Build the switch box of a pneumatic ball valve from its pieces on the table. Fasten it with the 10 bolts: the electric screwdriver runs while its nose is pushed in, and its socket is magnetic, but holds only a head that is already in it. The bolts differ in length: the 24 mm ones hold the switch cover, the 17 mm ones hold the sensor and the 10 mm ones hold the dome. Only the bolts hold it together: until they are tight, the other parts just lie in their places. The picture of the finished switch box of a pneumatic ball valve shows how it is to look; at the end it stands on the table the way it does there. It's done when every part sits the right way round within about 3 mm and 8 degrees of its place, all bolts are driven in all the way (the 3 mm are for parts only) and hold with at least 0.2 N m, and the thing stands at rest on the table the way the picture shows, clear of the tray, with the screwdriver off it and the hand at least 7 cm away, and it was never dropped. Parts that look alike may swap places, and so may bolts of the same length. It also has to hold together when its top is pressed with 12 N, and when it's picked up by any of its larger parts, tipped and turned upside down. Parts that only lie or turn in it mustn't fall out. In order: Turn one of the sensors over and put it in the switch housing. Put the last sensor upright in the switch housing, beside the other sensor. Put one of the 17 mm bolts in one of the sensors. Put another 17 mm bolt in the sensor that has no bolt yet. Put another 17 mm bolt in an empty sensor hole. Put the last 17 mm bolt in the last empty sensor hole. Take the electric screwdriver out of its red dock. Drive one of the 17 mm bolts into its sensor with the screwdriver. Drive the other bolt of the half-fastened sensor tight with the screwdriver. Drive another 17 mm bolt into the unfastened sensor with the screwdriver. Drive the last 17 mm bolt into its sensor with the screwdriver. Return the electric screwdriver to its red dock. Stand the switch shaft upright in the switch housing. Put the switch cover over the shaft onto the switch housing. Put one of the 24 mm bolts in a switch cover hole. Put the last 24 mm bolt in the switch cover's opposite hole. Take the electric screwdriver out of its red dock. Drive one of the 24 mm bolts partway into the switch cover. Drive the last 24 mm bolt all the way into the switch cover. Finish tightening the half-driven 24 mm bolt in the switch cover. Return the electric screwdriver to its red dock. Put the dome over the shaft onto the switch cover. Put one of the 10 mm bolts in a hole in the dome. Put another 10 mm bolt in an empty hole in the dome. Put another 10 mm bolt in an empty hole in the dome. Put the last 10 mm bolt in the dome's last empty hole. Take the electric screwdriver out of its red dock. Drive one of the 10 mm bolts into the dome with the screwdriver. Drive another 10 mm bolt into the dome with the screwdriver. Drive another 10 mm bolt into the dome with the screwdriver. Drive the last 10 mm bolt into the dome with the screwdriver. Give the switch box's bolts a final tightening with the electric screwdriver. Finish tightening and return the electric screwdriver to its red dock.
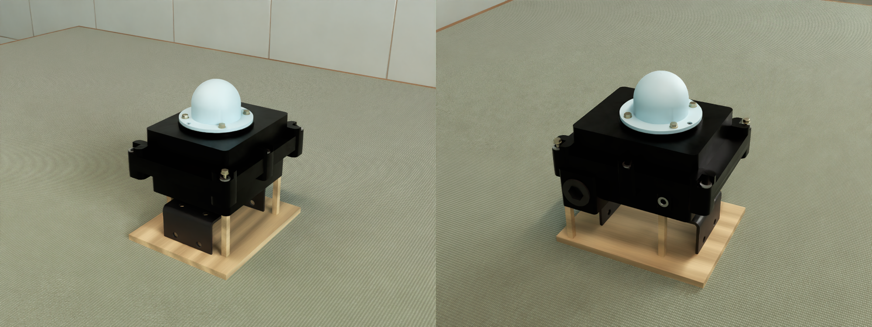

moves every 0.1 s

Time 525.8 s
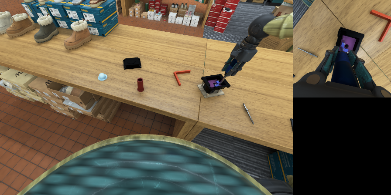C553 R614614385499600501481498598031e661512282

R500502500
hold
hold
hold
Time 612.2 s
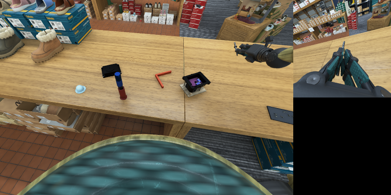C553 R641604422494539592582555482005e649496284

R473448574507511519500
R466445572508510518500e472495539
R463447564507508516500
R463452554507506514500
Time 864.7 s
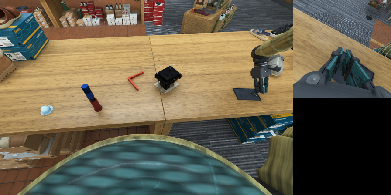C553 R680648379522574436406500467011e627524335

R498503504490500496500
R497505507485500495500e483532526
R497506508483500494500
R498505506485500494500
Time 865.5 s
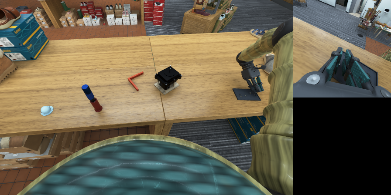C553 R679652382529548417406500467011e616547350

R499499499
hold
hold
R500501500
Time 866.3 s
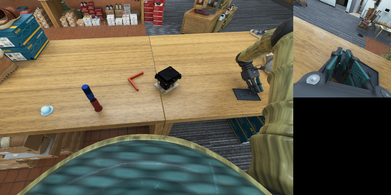C553 R679653382529548417406500467011e616547350

hold
hold
hold
hold
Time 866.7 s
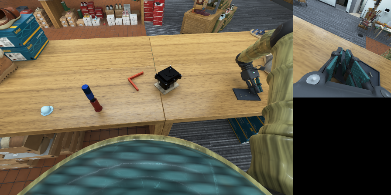C553 R679654382529548417406500467011e616548350

hold
hold
hold
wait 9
R499500500500500500495
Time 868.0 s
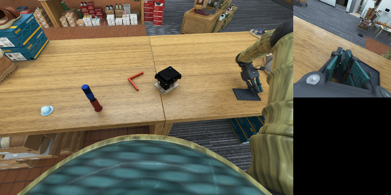C553 R679654382529548417406500467011e616548350

hold
hold
hold
R500497499
R500493499
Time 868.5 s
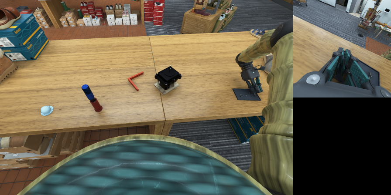C553 R679654382529548417406500467006e616548350

R499490500
R499491500e502495497
R499494500
hold
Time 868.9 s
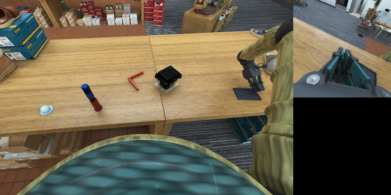C553 R679649382529548417406500467006e617544349

hold
hold
hold
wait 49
R500498499501500500500
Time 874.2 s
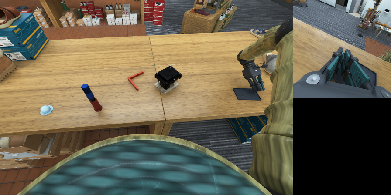C553 R679649382529548417406500467006e617544349

R500496497507500502500
R500493495515500505500
R500490493522499508500e511446475
R499489491526498510500e503437473
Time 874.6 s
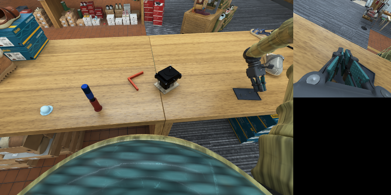C553 R679648380526565428406500466006e620530343

R494487491528494512500e496432469
R489486491527488512500e494434465
R483487492522481511500
R477489495517476510500
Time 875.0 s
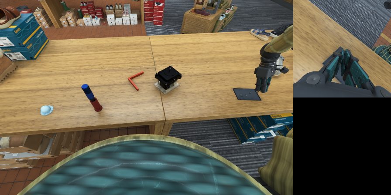C553 R675643377522590462414500450006e619503328

R472491498510472507500
R469491501505469505500
R467491502503468503500e495477482
R467492501502468503500
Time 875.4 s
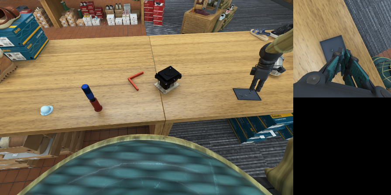C553 R663639376526595483444500417006e619490317

R467493500501468503500
R467493501501468503500e502485481
R467492502500468504500
R468492501500469504500
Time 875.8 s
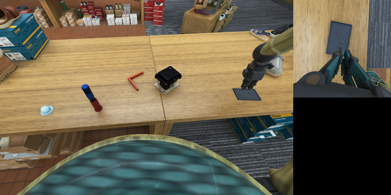C553 R650637377527596496484500401006e618483309

R468493502500468504500e511493479
R467492502499468503500e516496478
R467492502499468503500
R467493503499468504500
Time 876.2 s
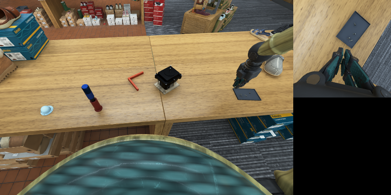C553 R634633378521598508538499407006e623481301

R466494503498468504500e524507481
R466493503498468503500e525510483
R465493502498468503500
R465492502498468502500e522513488
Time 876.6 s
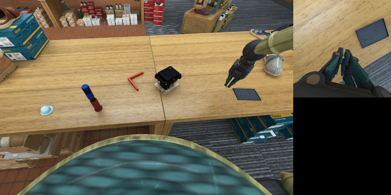C553 R619630379511599513576500436006e632484294

R463493503497468502500
R464494504497468502500
R465494504497468502500e516516501
R464493503497468501500
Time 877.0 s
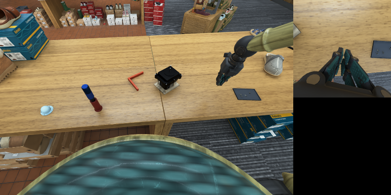C553 R606628380504599512596499473006e639489292

R464493501496468501500e509515506
R464493501496468500500
R464493502497468500500e503512511
R463492502497468500500
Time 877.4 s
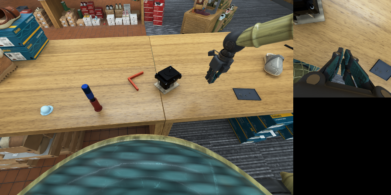C553 R590624381499600507598499521006e641494296

R463493501497468499500
R462493500497467499500e493506518
R462493499497468499500
R463493498498468498500
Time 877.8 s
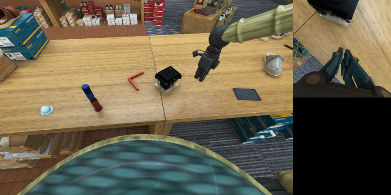C553 R572621381499600501572500569006e637496304

R464494498498468498500e486502519
R464493498498468498500
R465493497499468498500e485501517
R465492497499468497500
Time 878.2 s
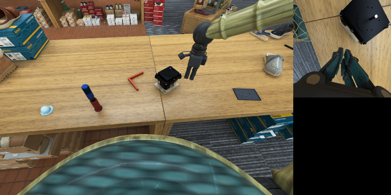C553 R557618380503600499531500595006e630496312

R465492497499468497500e482500517
R465492497500468497500
R466493497500468497500
R466493498501468498500e483500514
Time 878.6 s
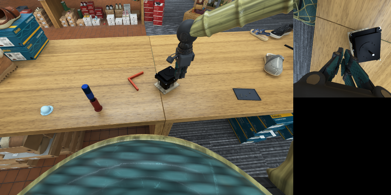C553 R542615379509600501483500598006e621494319

R467492498501468498500
R469493496501469497500e484499511
R470496495504470495500
R471501494507473492500
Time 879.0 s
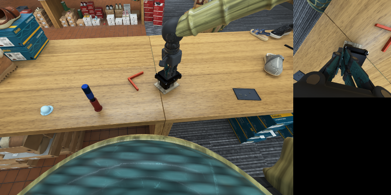C553 R530612378511599507444500583006e613493324

R479512493511483487500e452481512
R488523493515493485500
R495525496511499489500
R499520499505500495500e476502512
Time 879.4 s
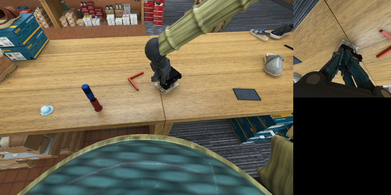C553 R522620375527592528428500569006e591486330

R501511500
hold
hold
hold
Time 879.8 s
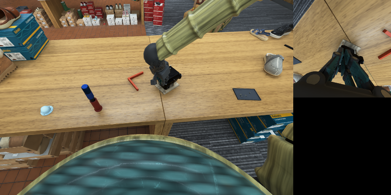C553 R522623375528592529428500569006e590488332

hold
hold
hold
hold
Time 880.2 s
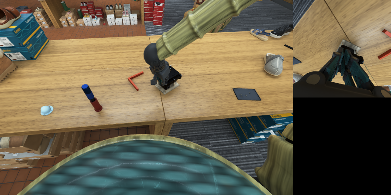C553 R522623375528592529428500569006e590488331

hold
hold
hold
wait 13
R500502500
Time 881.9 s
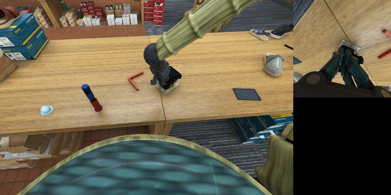C553 R522623375528592529428500569006e590488331

R502506502
R503509504
R502510503
R500508501
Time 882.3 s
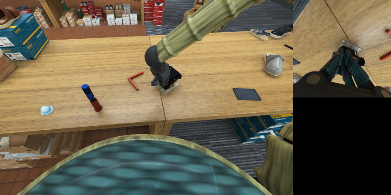C553 R523627376528592529428500569006e589489333

R499504500
hold
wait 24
R500500500
R501503500
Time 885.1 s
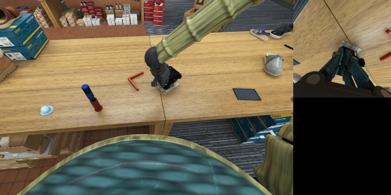C553 R523627376528592529428500569006e588490334

R501505501
R501505501
hold
R500501500
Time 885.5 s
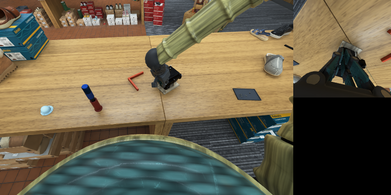C553 R523629377528592529428500569006e588491335

R499501500
R499502500
R500502499
R500502499
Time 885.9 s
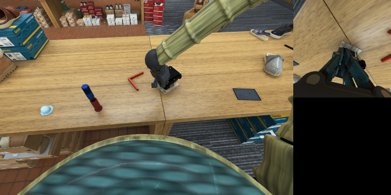C553 R523630376528592529428500569006e588491335

R500502500
R500503501e502504503
R500503501
R500502500
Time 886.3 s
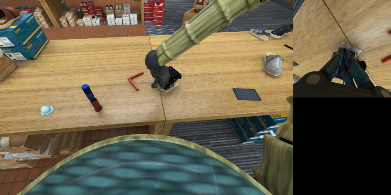C553 R523631377528592529428500569006e588492336

hold
hold
hold
R500500500500500500504
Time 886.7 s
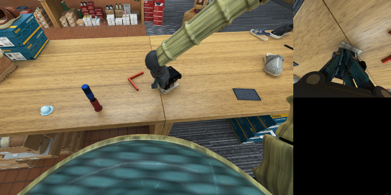C553 R523631377528592529428500569006e588492336

hold
hold
R499496498
R496490496
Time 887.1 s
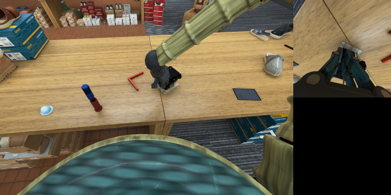C553 R523630376528592529428500569010e588492336

R495485495
R494485495
R496490497
hold
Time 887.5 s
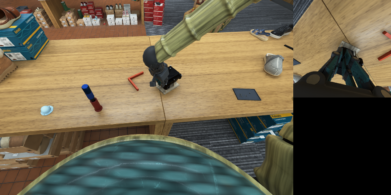C553 R521625375528592529428500569010e587488333

hold
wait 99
R499500499500500500540
R491497498499498501540e500502501
R480493496498495502540
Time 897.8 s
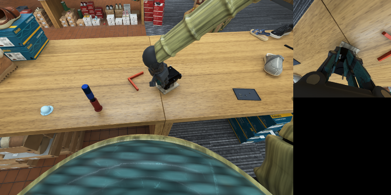C553 R520625374527592529427500568036e587489333

R467489494497492502526e491499503
R455486492497490503500
R449485492496488504500e484501506
R449484492495487504500
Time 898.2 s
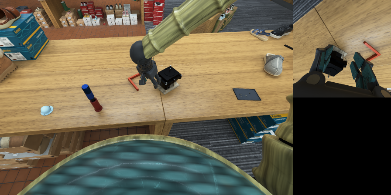C553 R502619371519594528418500557062e582488335

R451484491494488503500e485504507
R451484490494488503500
R450483490495487503500e484506509
R450483490495487503500
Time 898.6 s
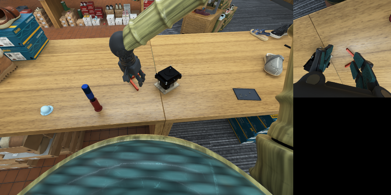C553 R481612367511597523409501541062e574490338

R451483490494488503500
R451482491494488503500e481510511
R451483491494488503500
R452484491494488502500e475513512
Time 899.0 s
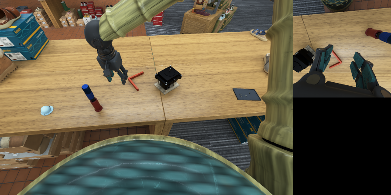C553 R460605363504599515403500523062e564493342

R451484490494487501500
R450484489494487501500
R450487489494488501500e468516510
R451492489494488501500
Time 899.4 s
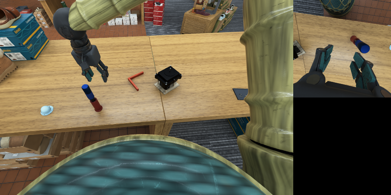C553 R441599359502600508400501507062e550499346

R455505491494489501500
R461516493495490501500
R475521495497494500500e477520510
R490519497
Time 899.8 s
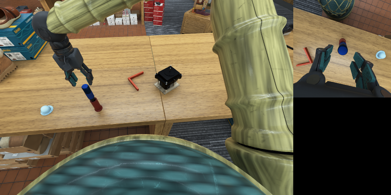C553 R423601355501600499400501491062e536507350

R499511499500500501500
hold
hold
R500500500
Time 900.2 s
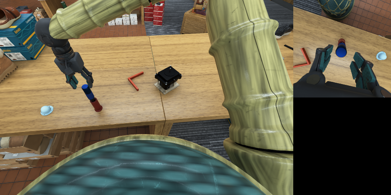C553 R422606355500600499400500491062e536509351

hold
hold
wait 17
R502504497501500501500
R505510493503500503500
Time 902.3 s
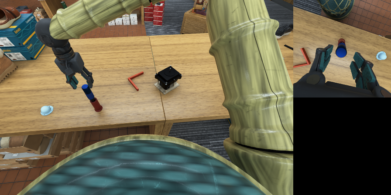C553 R422606354500600500400500491062e536509351

R506518491503500504500
R505525493502500503500e503506504
R503532497502500502500
R500535499e493515506
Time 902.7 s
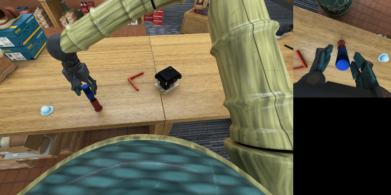C553 R424617352495600504401495490062e537510352

R499533500500500500500
R498529501
R498523502
R499514501
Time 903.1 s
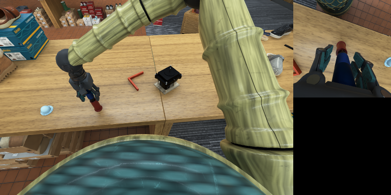C553 R424629352495600503401496490062e533516354

R500506500
R500505500500500500460
R500505500500500500460
R500505500500500500460
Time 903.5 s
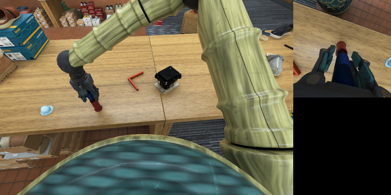C553 R423630352495600504401495490036e533516355

R500505500500500500463
hold
hold
hold
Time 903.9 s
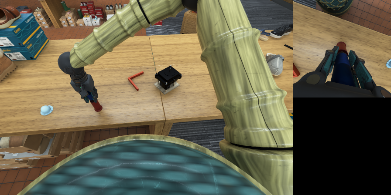C553 R424631352495600503401496490032e532517355

hold
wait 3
R499496501
R499486501e504496499
R499475500500500500500
